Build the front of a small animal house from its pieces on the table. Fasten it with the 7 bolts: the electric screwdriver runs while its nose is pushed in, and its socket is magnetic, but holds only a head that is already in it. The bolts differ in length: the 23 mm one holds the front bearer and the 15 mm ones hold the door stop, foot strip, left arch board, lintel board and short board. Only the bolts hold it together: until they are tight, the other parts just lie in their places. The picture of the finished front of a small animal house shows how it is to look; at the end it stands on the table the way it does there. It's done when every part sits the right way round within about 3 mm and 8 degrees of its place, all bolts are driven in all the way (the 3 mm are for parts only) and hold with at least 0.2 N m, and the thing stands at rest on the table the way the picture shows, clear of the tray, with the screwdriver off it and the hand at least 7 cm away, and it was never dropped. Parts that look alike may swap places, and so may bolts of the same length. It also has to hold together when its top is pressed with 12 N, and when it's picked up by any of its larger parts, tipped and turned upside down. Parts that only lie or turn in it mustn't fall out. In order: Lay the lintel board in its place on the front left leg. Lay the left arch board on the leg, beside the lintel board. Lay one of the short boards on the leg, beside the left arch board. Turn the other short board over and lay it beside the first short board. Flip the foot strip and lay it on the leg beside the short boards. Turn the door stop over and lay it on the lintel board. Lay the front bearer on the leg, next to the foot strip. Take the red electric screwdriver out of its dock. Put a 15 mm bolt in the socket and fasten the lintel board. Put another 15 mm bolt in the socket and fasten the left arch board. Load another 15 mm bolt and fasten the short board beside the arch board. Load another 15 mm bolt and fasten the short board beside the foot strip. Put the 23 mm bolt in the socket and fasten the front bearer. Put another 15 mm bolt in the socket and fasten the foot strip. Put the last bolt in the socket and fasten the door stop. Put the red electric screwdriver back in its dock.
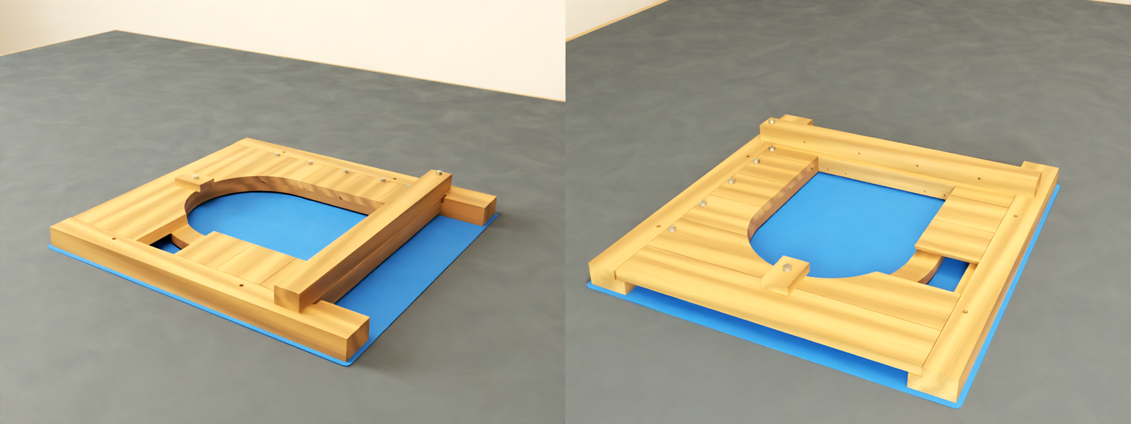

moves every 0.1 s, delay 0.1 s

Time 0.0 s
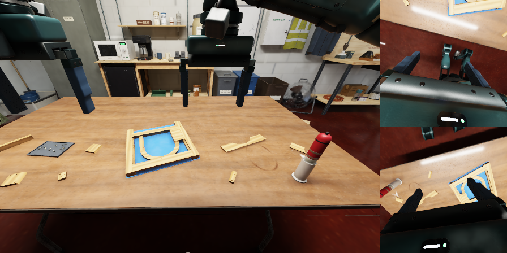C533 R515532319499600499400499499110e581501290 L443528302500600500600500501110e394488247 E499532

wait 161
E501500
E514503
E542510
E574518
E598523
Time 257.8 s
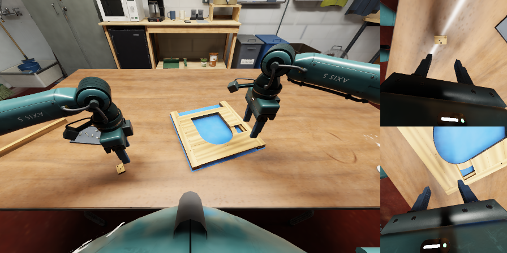C544 R553583330499600500500500600066e614533286 L450596311500600501464499593057e383544277 E500544

L490512489499490500500
L495511495499495500500
L498509498
L499505500
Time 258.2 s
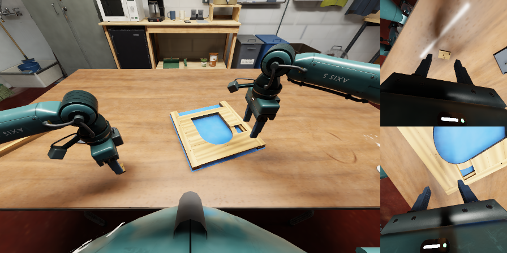C544 R553583330499600500500500600066e614533286 L445600306499600500448499586054e379545270 E500544

L500502501
L500500500500500500503
L500500500
L500500500500500500497
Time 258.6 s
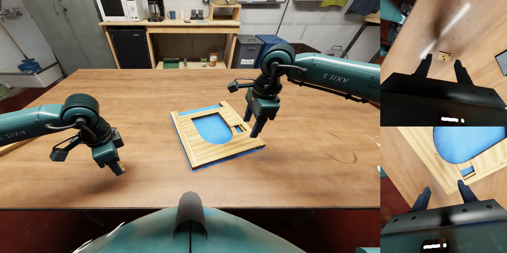C544 R553583330499600500500500600066e614533286 L444602306499600500448499586058e379546270 E500544

hold
L500500500500500500497
hold
hold
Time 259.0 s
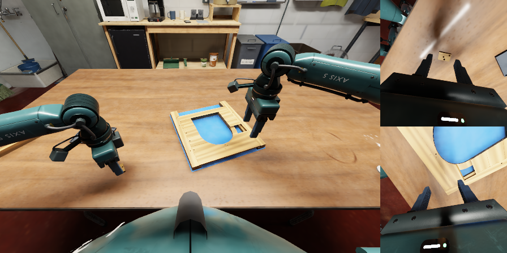C544 R553583330499600500500500600066e614533286 L444602306499600500448499586053e379546270 E500544

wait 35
L500501500
L500504501
L500508501
L500511501
L500511501
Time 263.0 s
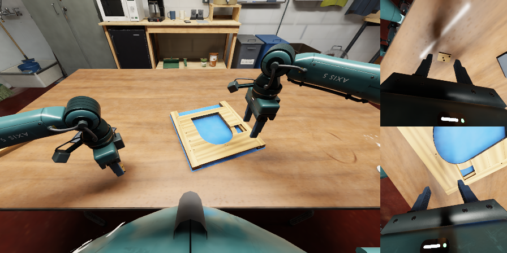C544 R553583330499600500500500600066e614533286 L444604306499600500448500586053e379547270 E500544

L500510501
L500508501
L500505500
L500502500
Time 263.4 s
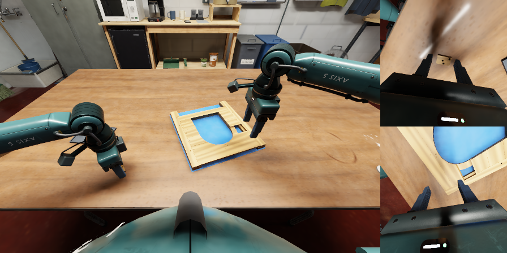C544 R553583330499600500500500600066e614533286 L444608306499600500448499586053e379548270 E500544

L500501500500500500497
hold
L500500500500500500497
hold
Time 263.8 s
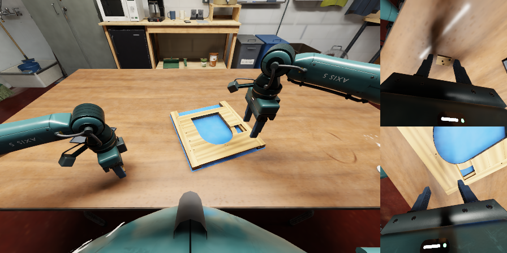C544 R553583330499600500500500600066e614533286 L444608306499600500448499586047e379549270 E500544

L500500500500500500497
hold
L500500500500500500497
hold
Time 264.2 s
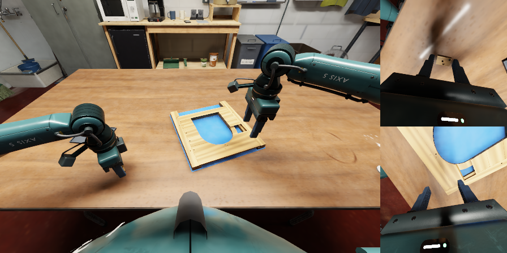C544 R553583330499600500500500600066e614533286 L444608306499600500448499586041e379549270 E500544

L500500500500500500497
hold
L500500500500500500497
hold
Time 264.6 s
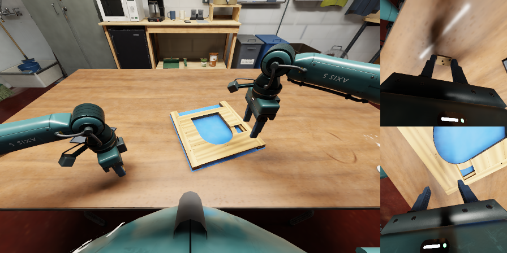C544 R553583330499600500500500600066e614533286 L444608306499600500448499586035e379549270 E500544

L500500500500500500497
hold
L500499500500500500497
hold
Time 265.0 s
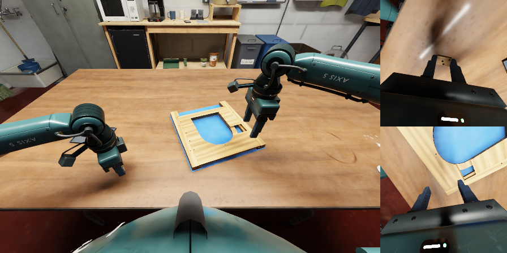C544 R553583330499600500500500600066e614533286 L444608306499600500448499586033e379549270 E500544

L500500500
hold
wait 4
Le503532494
hold
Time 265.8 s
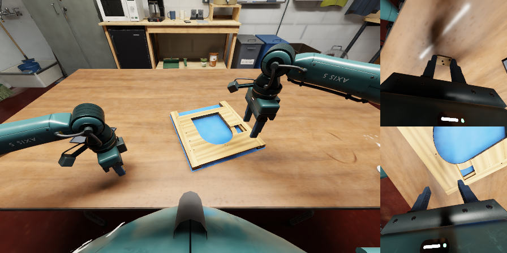C544 R553583330499600500500500600066e613533286 L444608307499600500448499586033e379549270 E500544

hold
hold
hold
hold
hold
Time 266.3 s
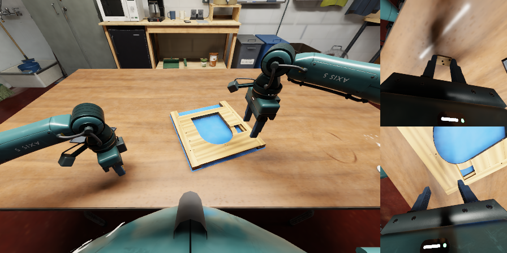C544 R553583330499600500500500600066e614533286 L444608306499600500448499586033e380556269 E500544

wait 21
R499499500500500502500 L500498500
R497496500501500505500 L500495500
R493493501502501510497 L501489500
R486488502503502516507 L502481501500499499500
R481483503504503522506 L506475502499498496500
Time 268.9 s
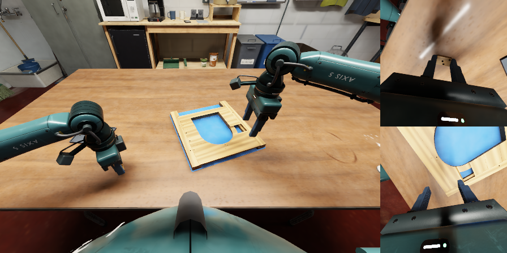C544 R551581330491600501501499600065e615533284 L445606306499600500448499586033e380556269 E500544

R479479503505504526506 L512472505498496491500
R478476503505504529506 L521470509496492486500
R477474504504503530500 L529470513493489480500
R477474503504503530497 L534470517491488476500
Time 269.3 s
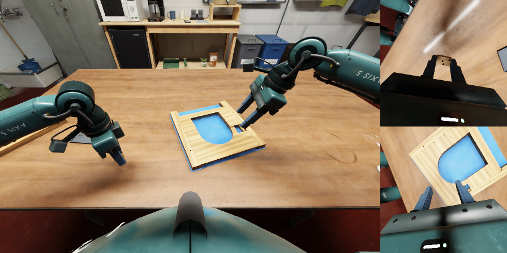C544 R542572332456589509508494599057e622537277 L450594309512599498443509582033e381553271 E500544

R477474503504503530500 L537469519490487475500
R479474503503503531497e509512485 L538468519489487475500
R479473502503502531500 L537469520488488474500
R479472502503502530497 L537469520486489474500
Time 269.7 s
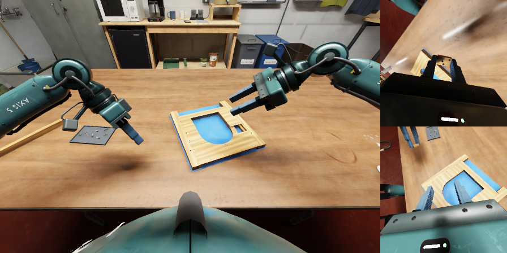C544 R533561333422560516516494599051e626542270 L466580316548587489438542566033e385555277 E500544

R480472503503501530500 L537469519485489475500
R482474503502501529497 L537468519484490476500
R481477503502501525500 L535466519483492475500
R480482503502500519497 L534465519483493475500
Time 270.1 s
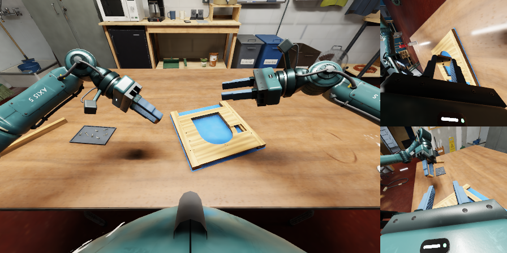C544 R524549334404520520520498598045e626551268 L482566325578560482452576543033e392560283 E500544

R478488504501500513500 L533467519482494476500
R478493505500500507500 L531469518482495477500
R480498504500500503500 L528471517484497480500
R484500503 L522477513487498484500
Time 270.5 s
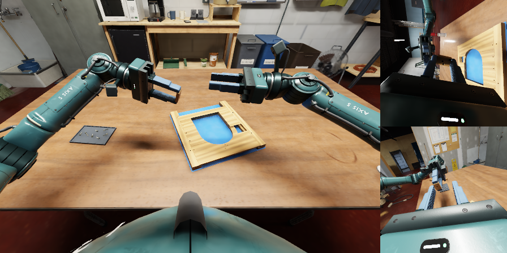C544 R515543336402500521521501598042e621559273 L497551333595522478481597515033e402567289 E500544

R489500502 L515484509491499489500
R494500500 L508492505495499494500
L503497502498499497500
hold
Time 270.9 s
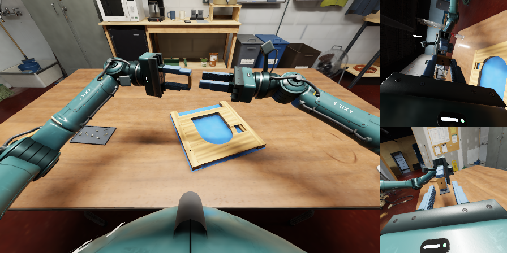C544 R510543337402499521521501598042e619559276 L504543337598502478498600501033e410570292 E500544

R500500500
hold
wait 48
R499500500500500500497
R497500500500500499500
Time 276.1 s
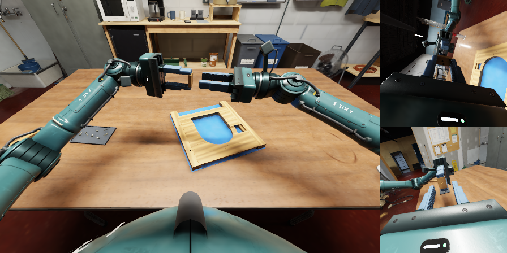C544 R510543337402499521521501598042e619559276 L504543337598501479499600500033e410571292 E500544

R494500500500500498497
R491499500500500498500
R489499500500500498497
R490499501
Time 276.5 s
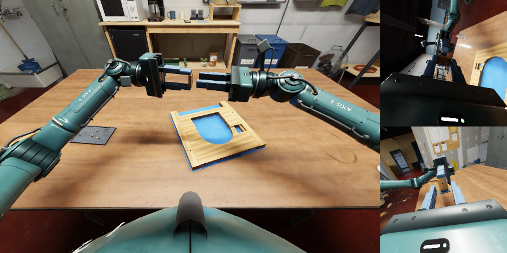C544 R508543337402501521521500598036e618557278 L504543337598501479499600500033e410571292 E500544

R492500501500500499497
R495500501
R497501500
hold
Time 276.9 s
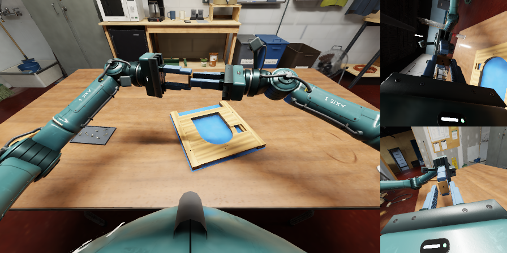C544 R504543337402503521521500598030e616556281 L504543337598501479499600500033e410571292 E500544

R500500500500500500497
hold
R500500500500500500497
hold
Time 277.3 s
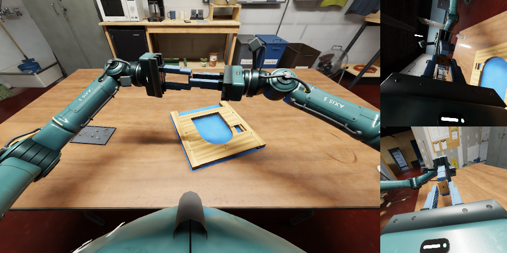C544 R504543337402503521521500598027e616556281 L504543337598501479499600500033e410571292 E500544

R500500500500500500497
hold
R500500500500500500497
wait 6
Re494519499
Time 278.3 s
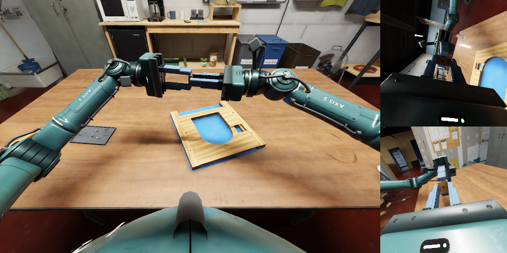C544 R504543337402503521521500598022e616556281 L504543337598501479499600500033e410571292 E500544

hold
hold
hold
hold
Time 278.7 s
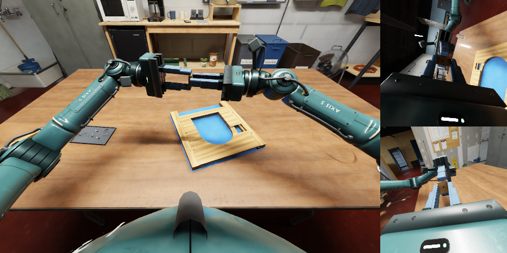C544 R504543337402503521521500598022e614561281 L504543337598501479499600500033e410571292 E500544

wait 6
L500500500500500500515
L500500500500500500514
hold
hold
hold
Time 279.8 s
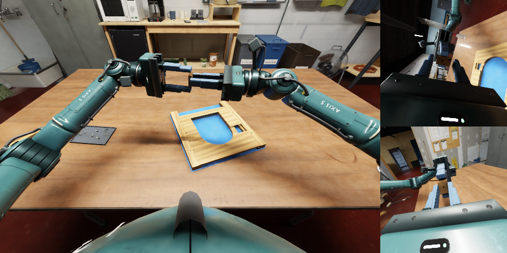C544 R504543337402503521521500598022e614561281 L504543337598501479499600500047e410571292 E500544

hold
L499500500
L497499500
R501500500 L493499501
R503499499 L487500503
R507501499499500499500 L480502504501500501500
